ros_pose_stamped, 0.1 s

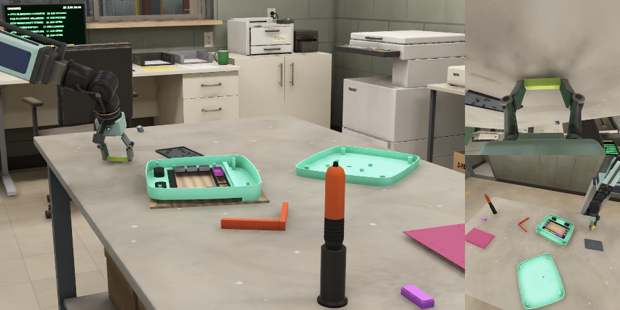R 516 -104 21, 21 31 -93, -83 56 0, 64. Base. Camera 70 -1980 473, 38 89 -23, 92 -40 -1
pose: {position: {x: 0.5165, y: -0.1038, z: 0.0206}, orientation: {x: -0.458, y: 0.868, z: 0.092, w: 0.169}}
gripper: {position: 0.0638}
base: {forward: 0.0000, left: 0.0000, turn_left: 0.000}

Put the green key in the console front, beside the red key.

pose: {position: {x: 0.5196, y: -0.1012, z: 0.0257}, orientation: {x: -0.466, y: 0.883, z: 0.026, w: 0.044}}
gripper: {position: 0.0542}
